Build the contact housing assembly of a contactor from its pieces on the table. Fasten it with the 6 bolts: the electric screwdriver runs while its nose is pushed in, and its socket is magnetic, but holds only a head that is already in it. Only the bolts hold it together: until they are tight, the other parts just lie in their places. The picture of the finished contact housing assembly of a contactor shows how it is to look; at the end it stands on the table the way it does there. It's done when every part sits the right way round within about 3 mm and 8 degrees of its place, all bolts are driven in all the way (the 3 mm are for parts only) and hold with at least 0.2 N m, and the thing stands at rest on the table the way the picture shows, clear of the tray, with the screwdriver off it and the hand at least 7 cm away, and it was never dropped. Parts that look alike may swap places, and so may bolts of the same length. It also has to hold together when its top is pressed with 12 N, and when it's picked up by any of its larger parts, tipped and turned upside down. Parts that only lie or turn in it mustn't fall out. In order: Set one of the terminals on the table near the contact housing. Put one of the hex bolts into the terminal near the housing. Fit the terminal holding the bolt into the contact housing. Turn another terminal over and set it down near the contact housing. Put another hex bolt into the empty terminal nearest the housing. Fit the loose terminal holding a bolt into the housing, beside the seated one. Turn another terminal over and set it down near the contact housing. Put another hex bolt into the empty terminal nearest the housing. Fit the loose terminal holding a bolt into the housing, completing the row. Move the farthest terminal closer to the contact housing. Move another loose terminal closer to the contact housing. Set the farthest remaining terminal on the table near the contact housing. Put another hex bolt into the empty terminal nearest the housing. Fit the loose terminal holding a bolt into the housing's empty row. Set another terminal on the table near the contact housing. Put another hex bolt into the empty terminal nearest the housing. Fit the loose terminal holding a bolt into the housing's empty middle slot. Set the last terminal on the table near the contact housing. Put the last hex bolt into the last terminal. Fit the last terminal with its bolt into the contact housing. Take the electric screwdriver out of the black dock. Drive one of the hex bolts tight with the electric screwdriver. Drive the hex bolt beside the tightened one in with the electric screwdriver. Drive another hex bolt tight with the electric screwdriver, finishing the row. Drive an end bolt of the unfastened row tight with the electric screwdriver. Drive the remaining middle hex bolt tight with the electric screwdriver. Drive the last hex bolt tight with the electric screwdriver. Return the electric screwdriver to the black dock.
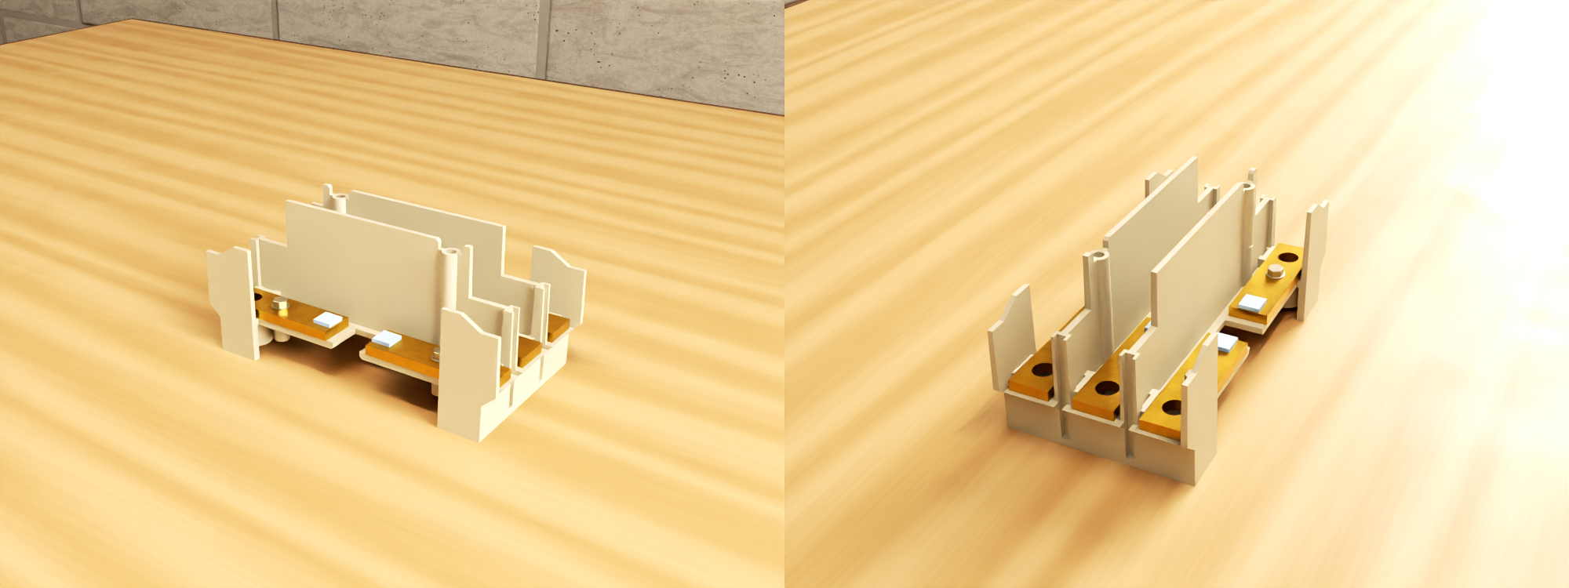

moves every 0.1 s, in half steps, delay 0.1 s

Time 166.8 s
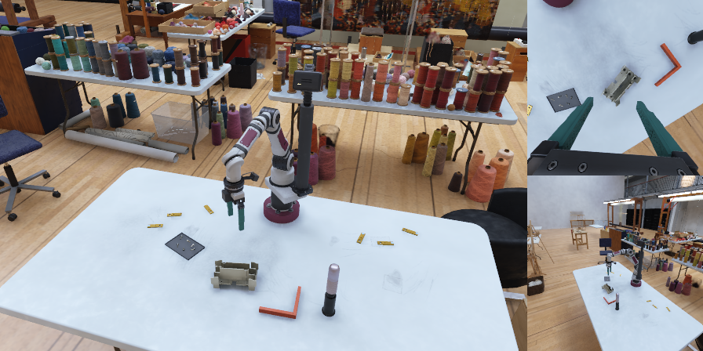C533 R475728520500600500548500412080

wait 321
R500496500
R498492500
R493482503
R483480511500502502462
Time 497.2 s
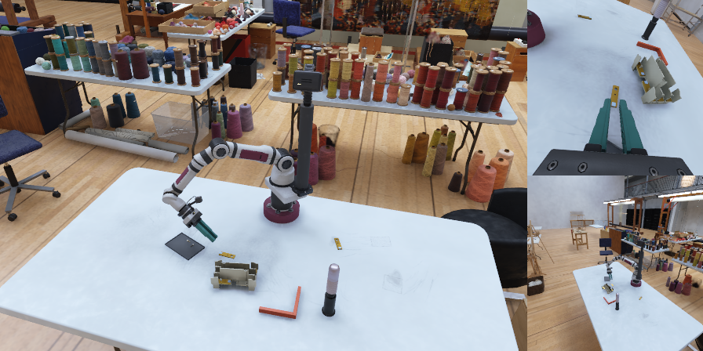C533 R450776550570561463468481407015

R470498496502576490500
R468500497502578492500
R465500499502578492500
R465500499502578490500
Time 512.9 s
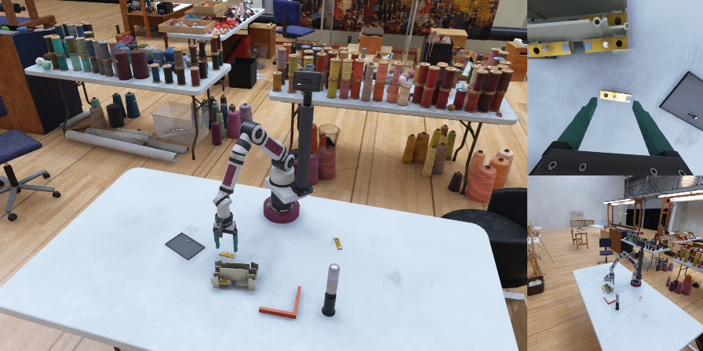C533 R461785545500600503404499528073

R500508502498502500500
hold
hold
hold
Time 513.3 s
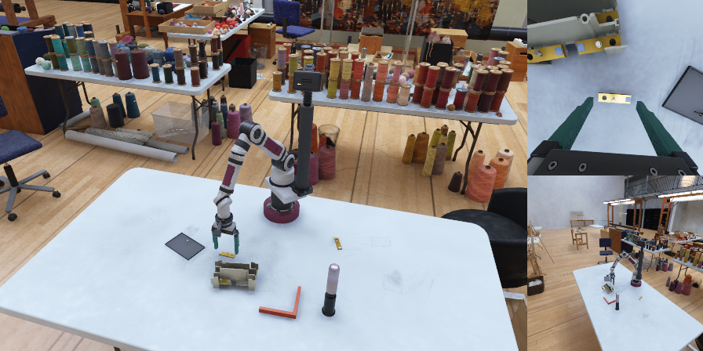C533 R460787545500600500405500532080

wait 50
R500502498
R500506498500498500500
R500514498
R500522500500498500500
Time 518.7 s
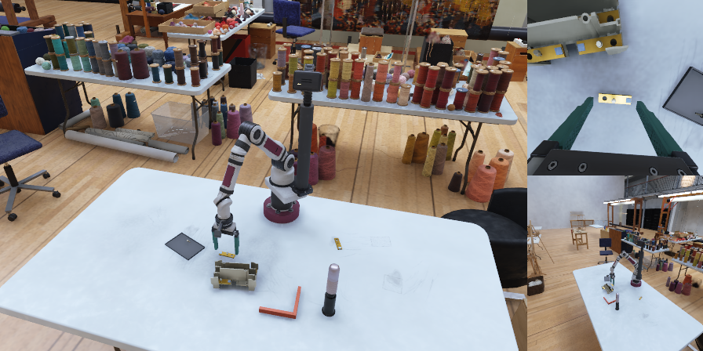C533 R460788545500600500405500532080

R500524498500498500500
R500520498
R500514498
hold
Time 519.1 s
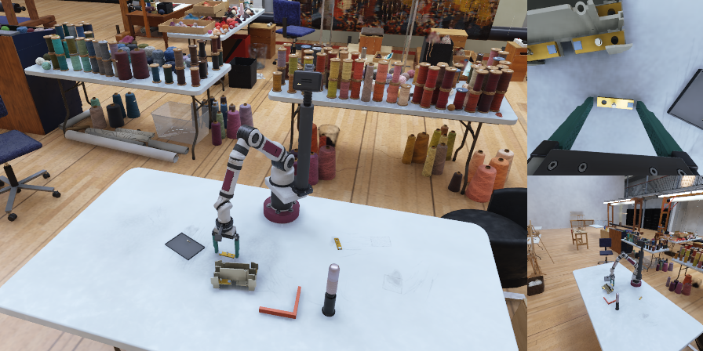C533 R460793544500600500405500531080

hold
hold
R502500502500498500480
hold
R500500500500500500500
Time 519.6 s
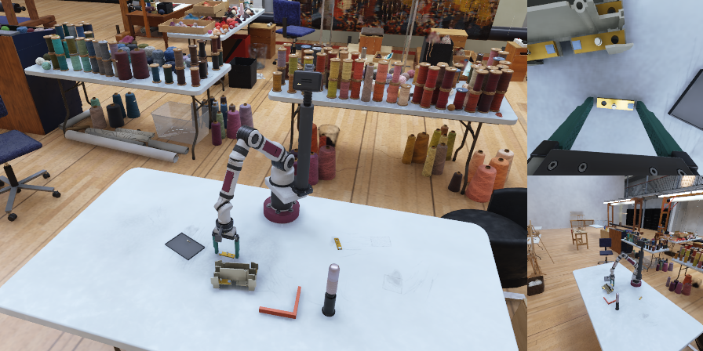C533 R460793545500600500405500530080

hold
hold
hold
hold
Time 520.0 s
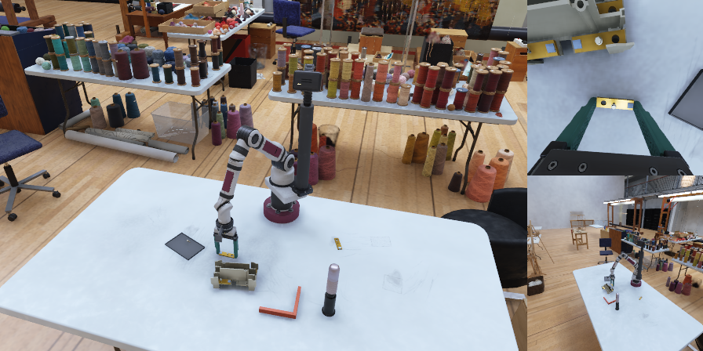C533 R461793545500600500405500530068

R500500500500500500490
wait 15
R500498500
R500494500
R500482498
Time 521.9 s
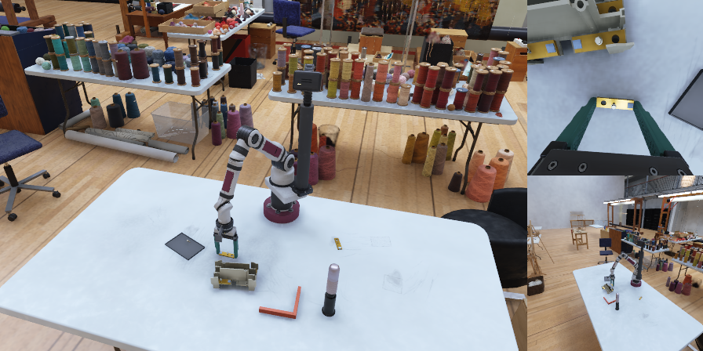C533 R461793545500600500405500530067

R501466494
R503448484500498500500
R508434473500494500500
R514428460500492500500
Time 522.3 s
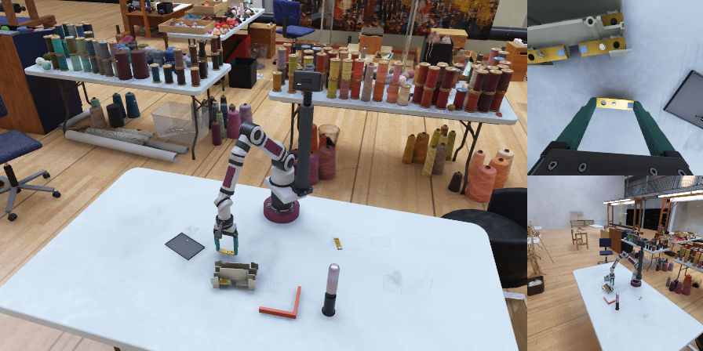C533 R461787543500600500405500530067

R521426447500490500500
R529430437500490498500
R536438432500488498500
R544448427500486498500
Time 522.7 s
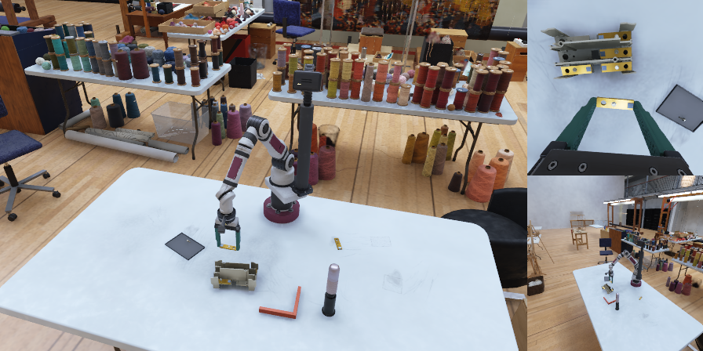C533 R465772533499600500403499524067

R550462427500486500500
R555480430500488500500
R559500432498488498500
R552520445498488498500
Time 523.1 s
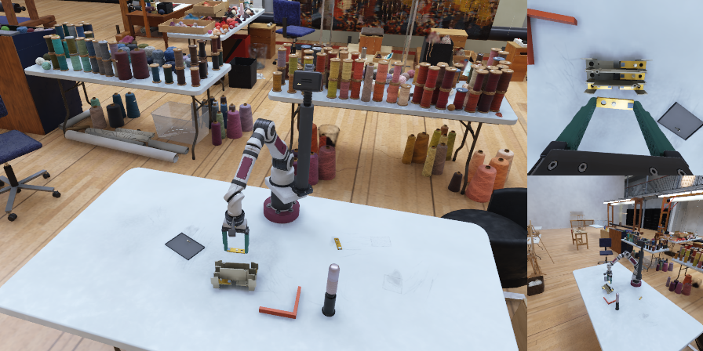C533 R475763519498600501401498515067

R538532463
R523530478498496500500
R512520490
hold
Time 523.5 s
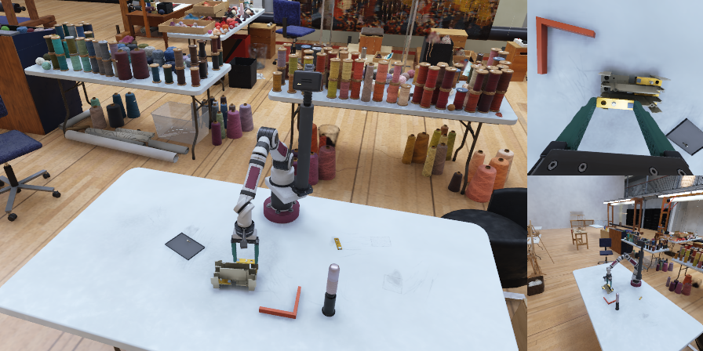C533 R483768510499600501400499509067

hold
R500500500
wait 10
R500502500
R500504502
R500510502
